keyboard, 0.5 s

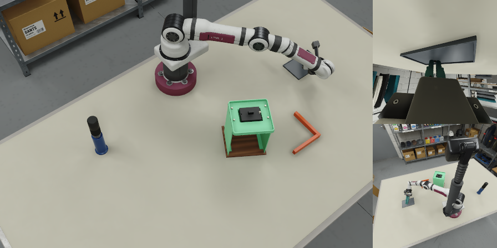R 506 1357 1202, -4 64 77, -100 0 -5, 6. Camera 2135, 0 84 54, 100 0 0

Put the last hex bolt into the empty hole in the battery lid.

> a10 r35 s16 k1 q1 l4 x6
